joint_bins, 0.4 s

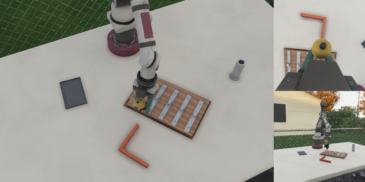R joints 11 33 97 -23 49 38, 443 -115 127, 12 -15 -98, -81 -58 -1, 33. Camera 942 -367 1071, -51 23 -83, 42 91 0

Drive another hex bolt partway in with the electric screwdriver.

112 111 159 91 101 188 0
